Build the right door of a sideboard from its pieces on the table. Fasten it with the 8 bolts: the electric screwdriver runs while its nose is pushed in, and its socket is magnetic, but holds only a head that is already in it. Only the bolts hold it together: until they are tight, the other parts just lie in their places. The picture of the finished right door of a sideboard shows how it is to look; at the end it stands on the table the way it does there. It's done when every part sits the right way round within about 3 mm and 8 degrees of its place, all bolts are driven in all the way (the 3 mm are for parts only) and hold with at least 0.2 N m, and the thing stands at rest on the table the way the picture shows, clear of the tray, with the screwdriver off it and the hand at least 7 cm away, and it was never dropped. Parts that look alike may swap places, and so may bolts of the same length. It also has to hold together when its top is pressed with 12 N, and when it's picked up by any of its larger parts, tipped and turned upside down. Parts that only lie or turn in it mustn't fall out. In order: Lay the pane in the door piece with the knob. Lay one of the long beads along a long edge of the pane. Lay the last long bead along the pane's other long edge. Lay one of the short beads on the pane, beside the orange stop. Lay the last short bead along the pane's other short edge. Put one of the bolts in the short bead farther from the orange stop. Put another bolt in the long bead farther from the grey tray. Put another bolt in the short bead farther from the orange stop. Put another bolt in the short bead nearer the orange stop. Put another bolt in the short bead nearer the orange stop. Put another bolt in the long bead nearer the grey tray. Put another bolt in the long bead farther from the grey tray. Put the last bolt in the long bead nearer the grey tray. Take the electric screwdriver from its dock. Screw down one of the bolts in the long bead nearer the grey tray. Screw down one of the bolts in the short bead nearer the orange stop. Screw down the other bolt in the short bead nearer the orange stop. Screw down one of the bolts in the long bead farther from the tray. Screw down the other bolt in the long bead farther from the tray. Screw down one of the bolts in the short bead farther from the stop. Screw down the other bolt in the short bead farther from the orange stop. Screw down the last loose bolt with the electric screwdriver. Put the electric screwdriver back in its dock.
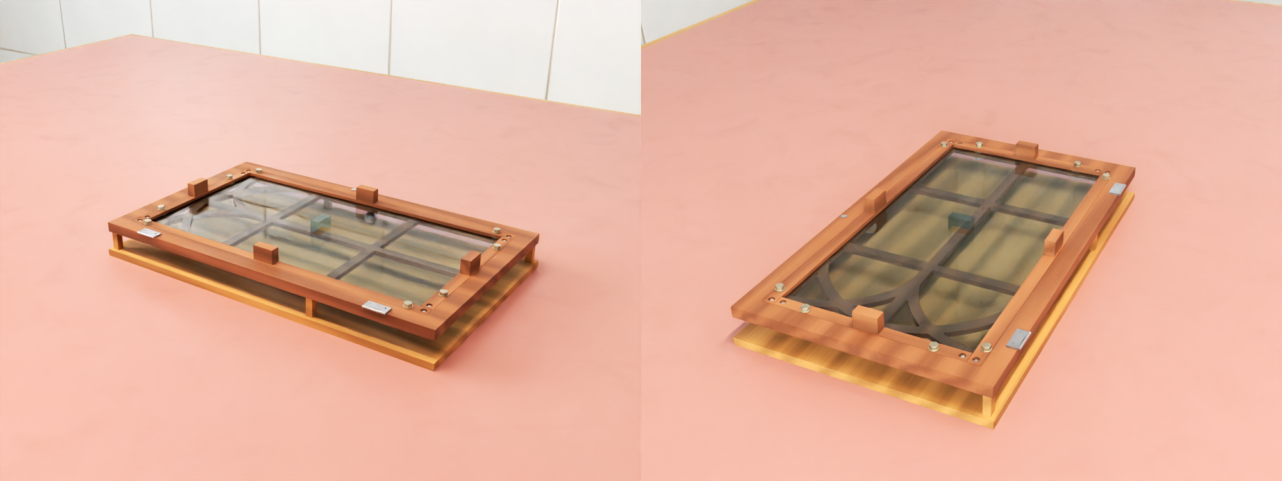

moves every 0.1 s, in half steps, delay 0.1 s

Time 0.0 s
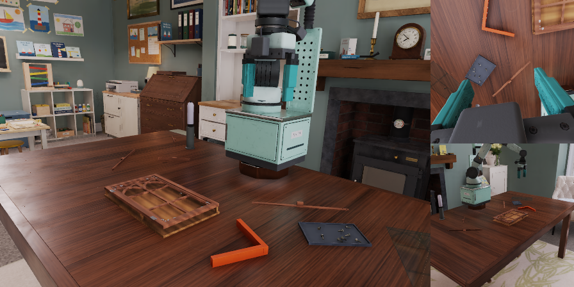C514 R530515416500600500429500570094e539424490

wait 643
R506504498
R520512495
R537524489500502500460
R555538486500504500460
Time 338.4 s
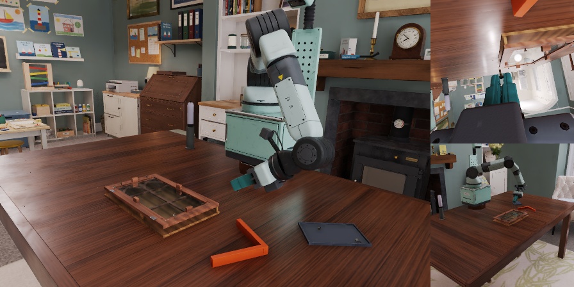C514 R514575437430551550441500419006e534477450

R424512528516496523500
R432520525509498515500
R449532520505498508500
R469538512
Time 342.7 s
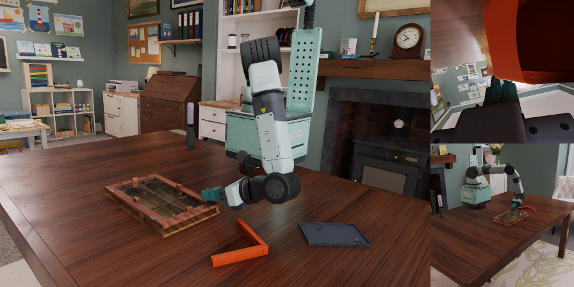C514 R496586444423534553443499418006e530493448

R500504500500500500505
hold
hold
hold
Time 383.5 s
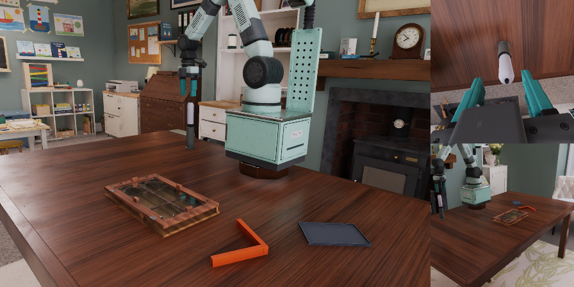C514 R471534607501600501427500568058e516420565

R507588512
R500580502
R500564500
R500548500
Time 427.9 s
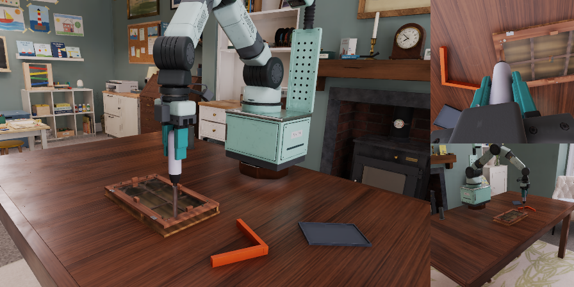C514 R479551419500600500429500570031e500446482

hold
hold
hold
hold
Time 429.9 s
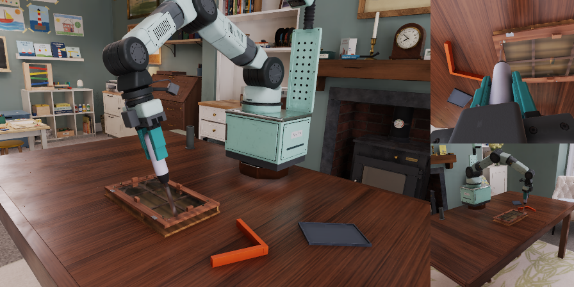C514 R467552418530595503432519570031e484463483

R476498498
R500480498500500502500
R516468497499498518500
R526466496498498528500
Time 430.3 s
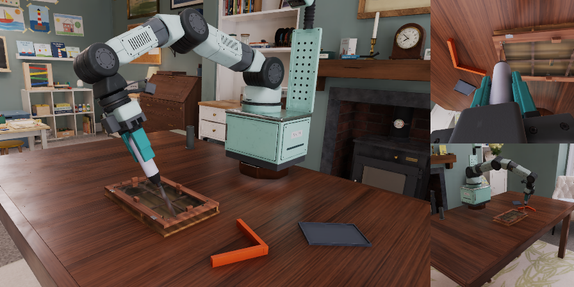C514 R462553418542591504434527571031e480474481

R530472496496498534500
R528478496496500534500
R528484494496502534500
R526488494496502534500
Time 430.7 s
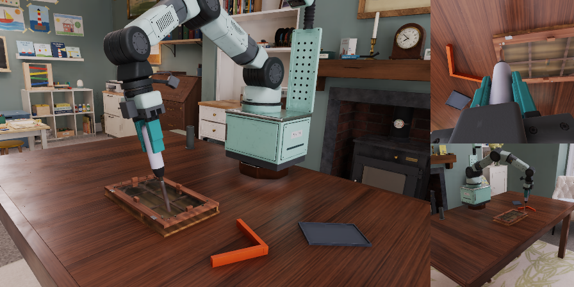C514 R467547417521598503429514569031e489456483

R514494495498500524500
R498498494499500512500
R492500495498502504500
hold
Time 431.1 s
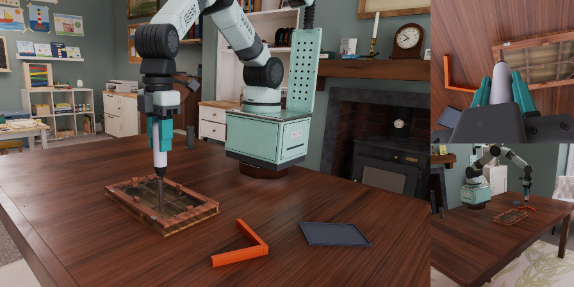C514 R471546416501600501429500570031e497448482

hold
hold
hold
hold
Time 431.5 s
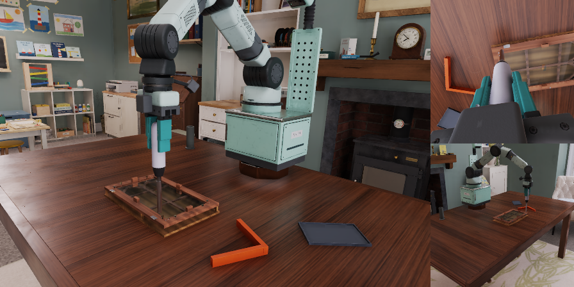C514 R470546415500600500429500571031e497448482

hold
hold
hold
hold
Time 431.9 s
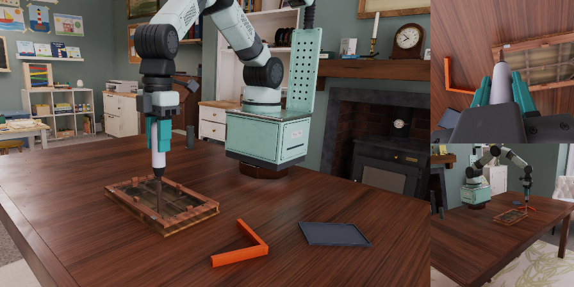C514 R470546415500600500429500571031e497449482

hold
hold
hold
hold
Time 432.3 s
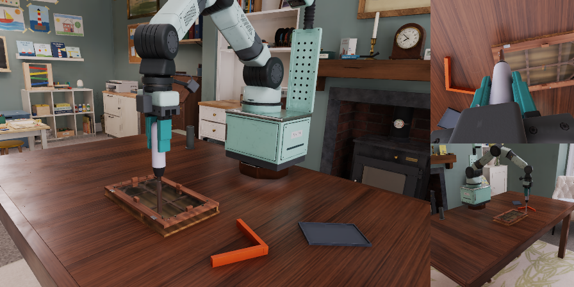C514 R470546415500600500429500571031e497449482

hold
R502500500
R504502504
R506504506
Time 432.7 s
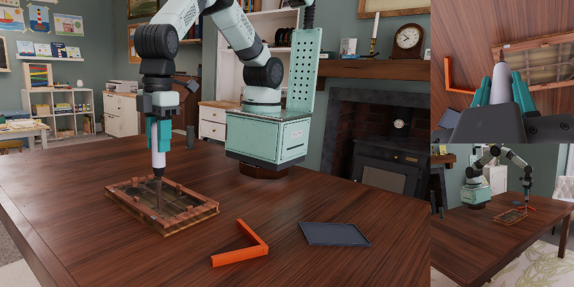C514 R470546415500600500429500571031e497449482

R506506506
R506508504
R504508504
R502506502
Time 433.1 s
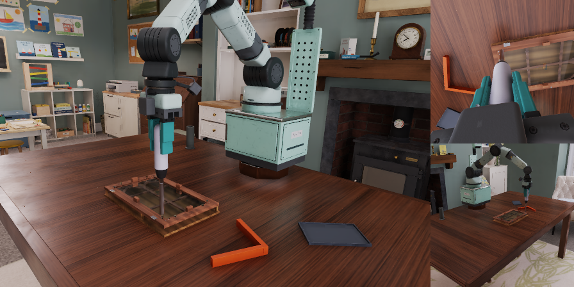C514 R471547416500600500429500571031e498448482

R500504500
R500504500
R500504500
R500504502
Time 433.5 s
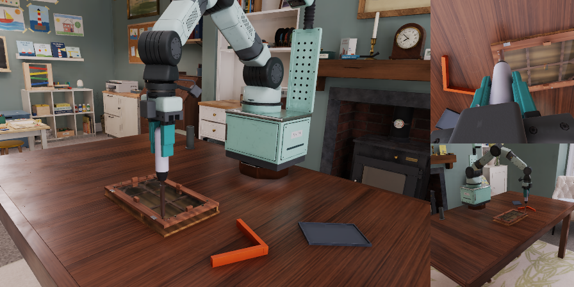C514 R471549417500600500429500571031e498448482

R500506502
R500508502
hold
R500508502
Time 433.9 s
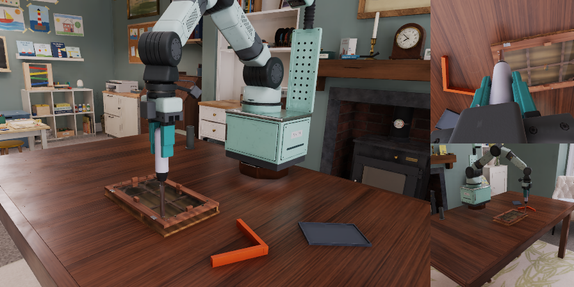C514 R471550417500600500429500571031e497448482

hold
R500510502
hold
hold
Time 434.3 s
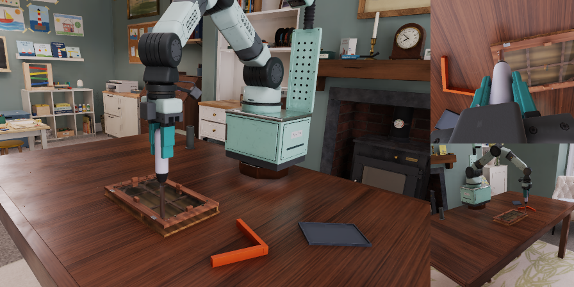C514 R471550417500600500429500571031e497449482

hold
R500508500
hold
hold
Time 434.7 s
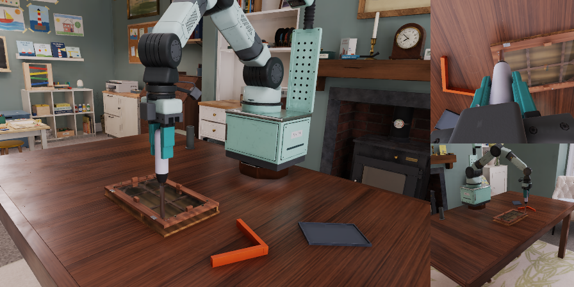C514 R471550417500600500429500571031e497449481

hold
hold
R500508502
hold
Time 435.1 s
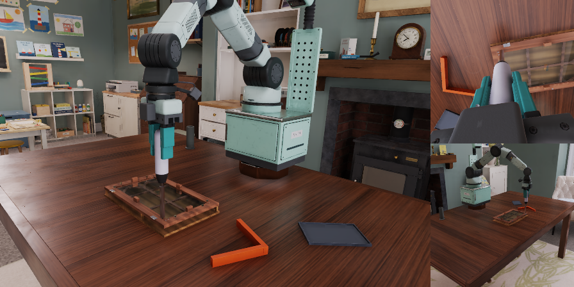C514 R471550417500600500429500571031e497449481

hold
hold
hold
hold
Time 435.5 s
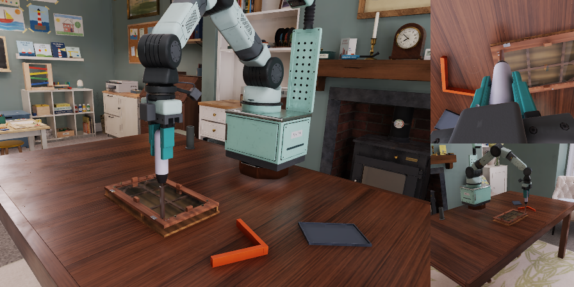C514 R471551417500600500429500571031e497449481

hold
R500508502
hold
hold
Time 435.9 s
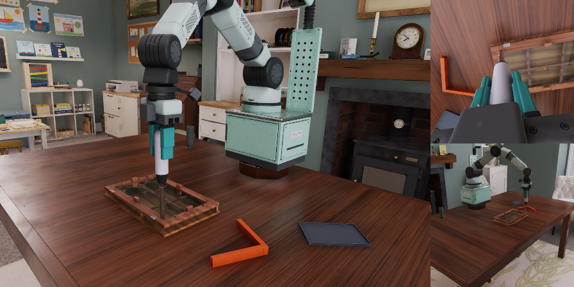C514 R471551417500600500429500571031e497449481

hold
hold
R500508502
hold
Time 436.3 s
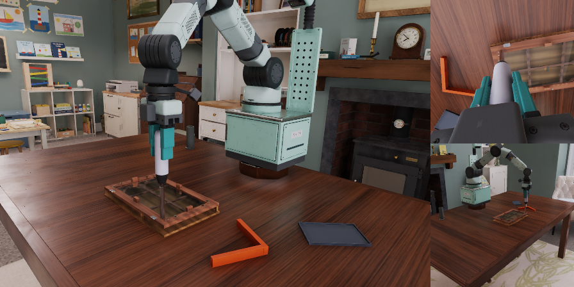C514 R471551417500600500429500571031e497449481

hold
R502508500
hold
hold
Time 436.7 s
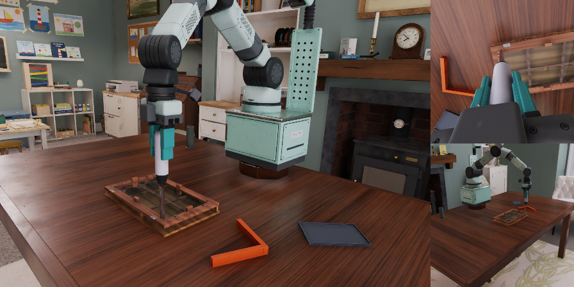C514 R471551417500600500429500571031e497449481

R500508502
hold
hold
hold
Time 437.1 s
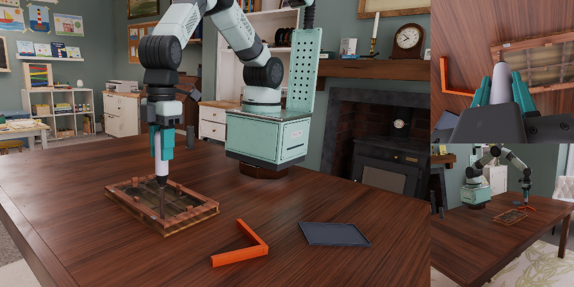C514 R471551417500600500429500571031e497449481

R500508500
hold
hold
hold
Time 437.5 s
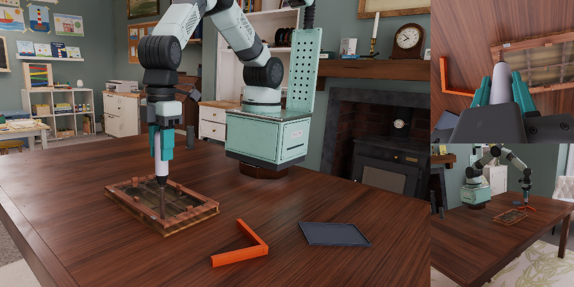C514 R471551417500600500429500571031e497450481

hold
hold
hold
hold
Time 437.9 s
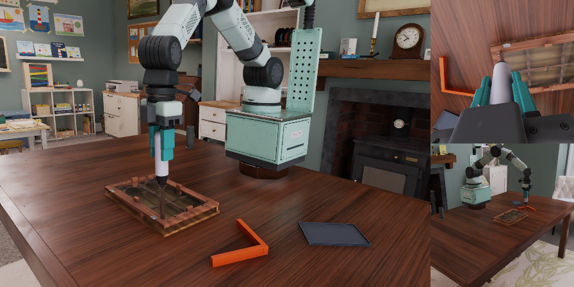C514 R471551417500600500428500570031e497450481

hold
R500504502
R500500502
R500498502
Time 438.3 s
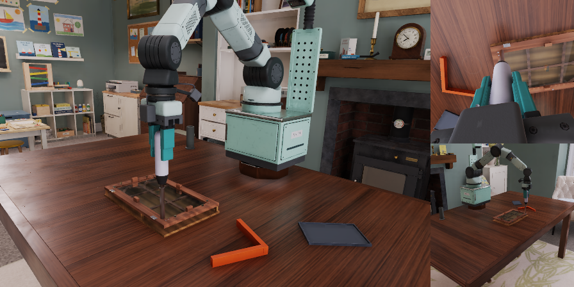C514 R471551417500600500429500571031e497449481

R500498502
hold
hold
R500502500
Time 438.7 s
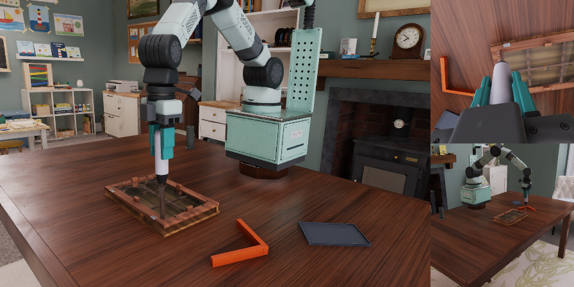C514 R471551417500600499429500571031e497449481

R500506500
R500510500
R500512500
hold
hold
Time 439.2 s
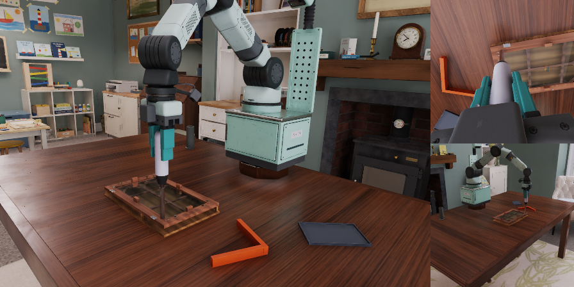C514 R471551417500600500429500570031e497449481

hold
hold
hold
hold
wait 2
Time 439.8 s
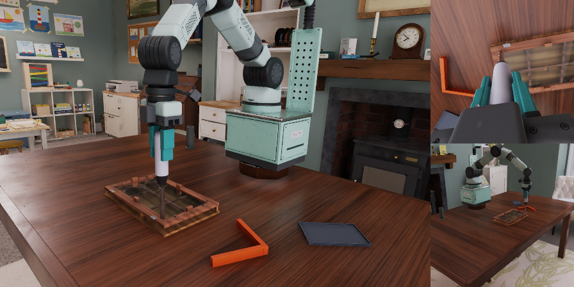C514 R471552417500600500429500571031e497450481

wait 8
R498504504500500498500
R491500509496500494500
R479500518491500487500
R466502527484500477500
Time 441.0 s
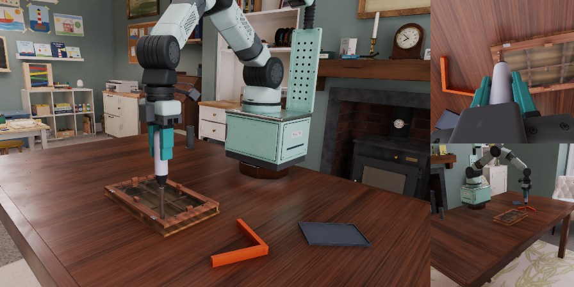C514 R471551417502600498429503570031e496449482

R456506531482500471500
R456510531482500471500e424534564
R458512531482500471500
R460514529482500473500
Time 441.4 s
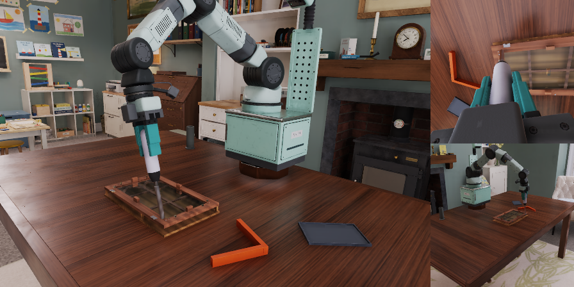C514 R463552423522596485432526568031e482454494

R470504522489500481500
R479486516
R481470513500500500500
R472466526505500508500
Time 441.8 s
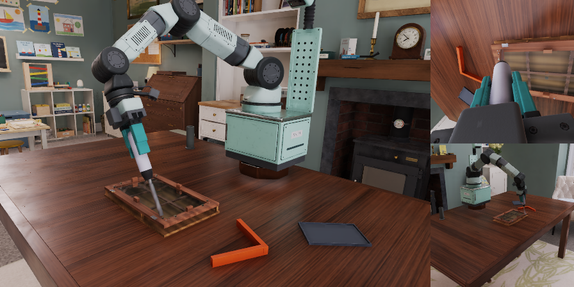C514 R456553428536590476437543565031e472460503

R459472541507500512500
R453478549511500517500
R448482554514500521500
R448484556516498523500
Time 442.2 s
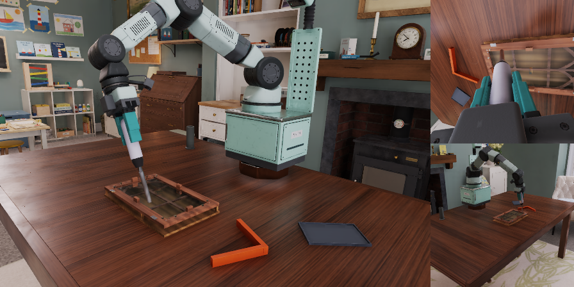C514 R449547435528594480434534567031e474455506

R450490556516500521500
R448492556516500521500
R452492552516500521500
R455494549513500519500
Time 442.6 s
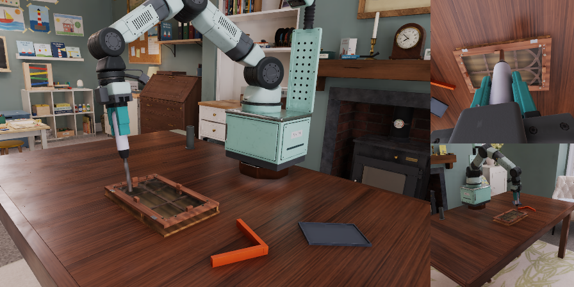C514 R438545447513599491430516569031e478450507

R461496545511502515500
R463500541507502512500
R468504532505500508500
R476508524
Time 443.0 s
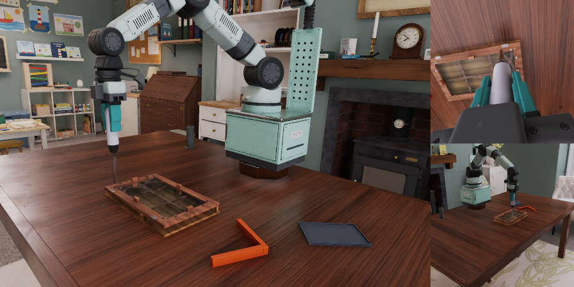C514 R430544456502600499429502571031e479447508

R485508513
hold
hold
hold
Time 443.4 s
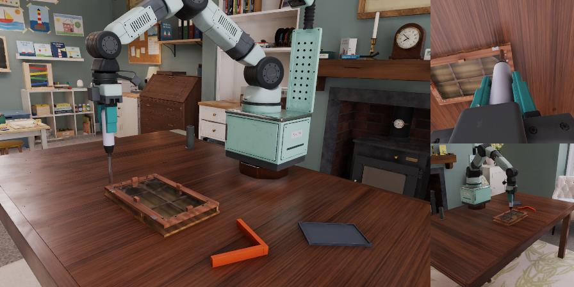C514 R425546460500600500429500571031e478448509

hold
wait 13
R502502502
R506504504
R506506504
